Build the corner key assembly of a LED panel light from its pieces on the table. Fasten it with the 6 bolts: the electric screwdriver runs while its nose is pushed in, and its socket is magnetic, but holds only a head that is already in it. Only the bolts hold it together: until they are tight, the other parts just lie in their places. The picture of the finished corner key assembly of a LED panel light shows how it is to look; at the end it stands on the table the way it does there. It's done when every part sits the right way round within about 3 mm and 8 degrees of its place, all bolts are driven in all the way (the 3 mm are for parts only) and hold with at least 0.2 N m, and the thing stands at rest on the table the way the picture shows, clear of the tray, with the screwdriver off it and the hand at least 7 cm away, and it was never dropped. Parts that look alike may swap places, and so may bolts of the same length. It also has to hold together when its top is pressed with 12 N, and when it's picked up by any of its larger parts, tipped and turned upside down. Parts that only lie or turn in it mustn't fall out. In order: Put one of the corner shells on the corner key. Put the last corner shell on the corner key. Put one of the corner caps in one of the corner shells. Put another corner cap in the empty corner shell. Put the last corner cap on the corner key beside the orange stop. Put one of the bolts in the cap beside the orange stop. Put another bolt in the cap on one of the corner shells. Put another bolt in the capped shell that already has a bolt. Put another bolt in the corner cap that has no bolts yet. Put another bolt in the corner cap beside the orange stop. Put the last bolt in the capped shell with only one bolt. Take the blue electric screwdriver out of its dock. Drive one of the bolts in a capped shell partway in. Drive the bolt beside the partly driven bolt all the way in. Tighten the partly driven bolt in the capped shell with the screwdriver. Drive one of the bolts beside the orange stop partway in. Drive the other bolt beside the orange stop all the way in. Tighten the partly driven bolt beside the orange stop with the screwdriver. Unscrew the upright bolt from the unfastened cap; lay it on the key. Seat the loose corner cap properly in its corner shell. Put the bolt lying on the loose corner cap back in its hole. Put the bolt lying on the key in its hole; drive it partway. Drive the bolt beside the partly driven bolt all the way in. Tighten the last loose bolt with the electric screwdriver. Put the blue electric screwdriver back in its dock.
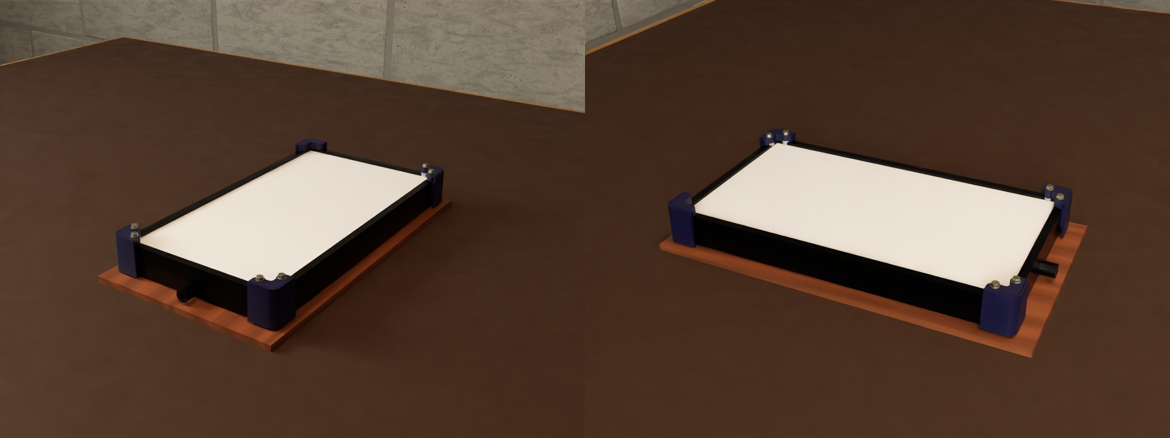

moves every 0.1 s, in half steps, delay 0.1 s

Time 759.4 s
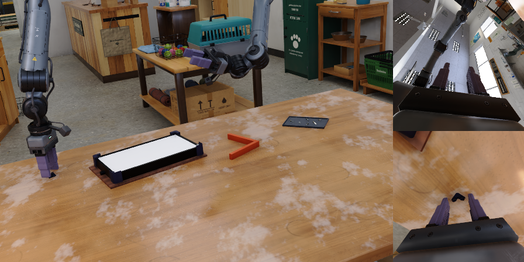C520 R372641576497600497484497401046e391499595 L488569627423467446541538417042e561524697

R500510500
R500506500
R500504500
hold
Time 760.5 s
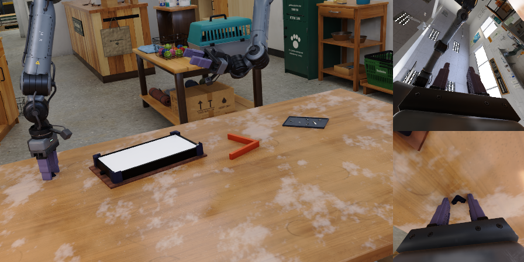C520 R372643576497600497484497401043e393502596 L488569627423467446541538417042e561524697

hold
R500500500500500500497
hold
R500500500500500500497
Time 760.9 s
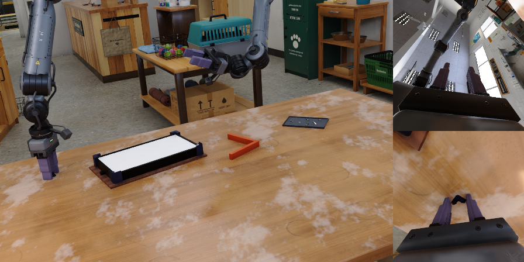C520 R372643576497600497484497401037e393502596 L488569627423467446541538417042e561524697

hold
R500500500500500500497
hold
R500500500500500500497
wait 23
R500496500 L500500500500500500497
R500482500 L500500500499498499500
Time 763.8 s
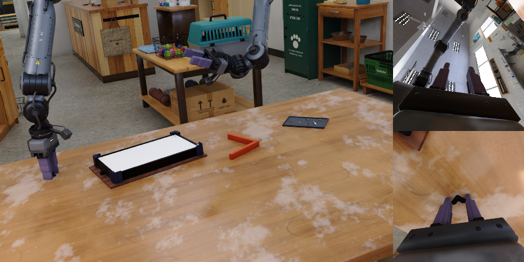C520 R372643576497600497484497401034e393501596 L488569627423467446541538417042e561524697

R500462500 L500502500497498494500
R506438503503500497500 L500504503496496493497
R520424511507504493500 L503504503494494492500
R547424520512508484500 L501506501494494489497
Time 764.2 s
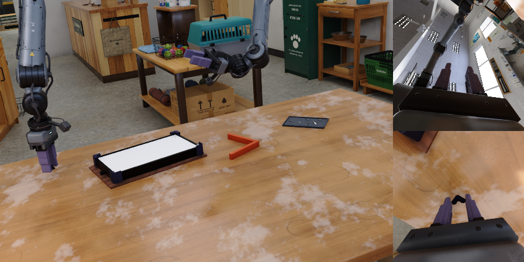C520 R373633577498600499484498401034e381486592 L488569627423468445545534417036e561524700

R571430530519510477500 L501508501493492485500
R586434532523510473500 L503506503491492483497
R588436532525512474500 L503508503491492483500
R590440534525512474500 L506508503491490483500
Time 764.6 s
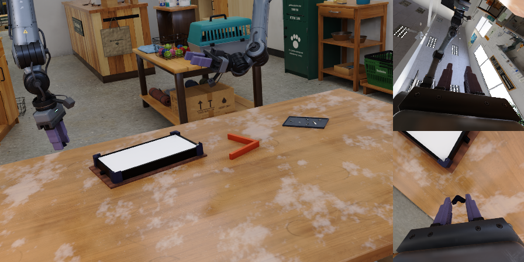C520 R389617583515598512478515404034e375473588 L488570628422474443552524418030e561523705

R590444536526510473500 L506506503491490483500
R587442539528510474500 L504508504491490483500
R584442536529510475500 L503508503491490483500
R584448536528510477500 L503506503494492483500
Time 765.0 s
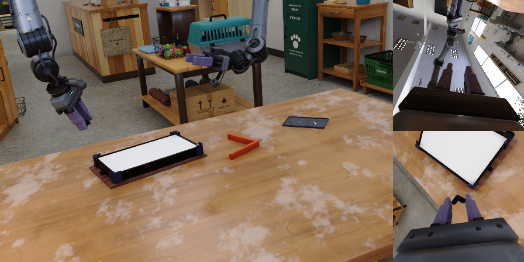C520 R408603592534590529475538411034e374467585 L489572628424479438561511421030e561521710

R584452539528510477500 L506506503494492483500
R586454541531508477500 L504508504493490482500
R586456541531506477500 L501508501493490482500
R586458541531506480500 L501506501495492482500
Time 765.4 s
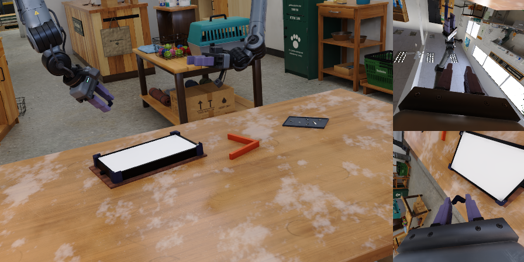C520 R427592600551574544478560423034e375469585 L490573629426486434567498426030e560519716

R584460542532506481500 L503506500495492482500
R587462539531504480500 L497508497495492482500
R588466538532504481500e524542495 L491508489494492483500
R584470536534502482500 L483504481497494489500
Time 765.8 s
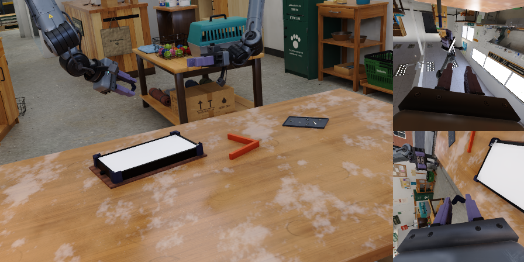C520 R446583609562554557486579441034e379476585 L490575629429494430570485430030e558518720

R583472535532500484500 L478500476498496496500
R584474534532500484500 L481500479
R583478529532500484500 L487500485
R578484528531498485500 L493498490
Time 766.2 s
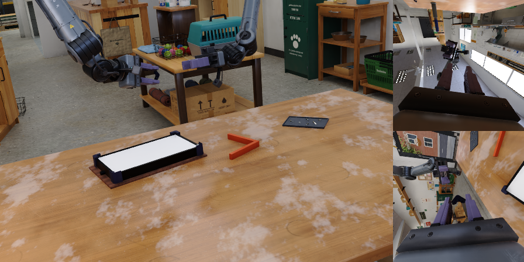C520 R465577617568530567496593463034e388489585 L486575624430495429571482432030e555519718

R567488528528498488500 L494498494
R550492520520498491500 L496500496
R531494513513498495500
R516496507 L497500497
